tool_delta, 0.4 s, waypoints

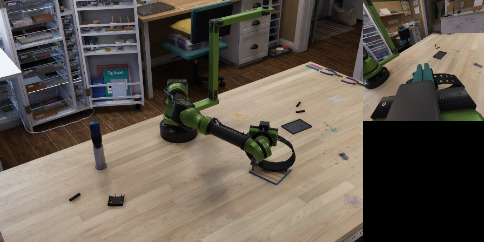R 280 789 1265, 25 19 95, 97 1 -25, 6. Camera 1757, -1 52 86, 100 3 0

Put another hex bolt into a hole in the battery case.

R497500501500500501494
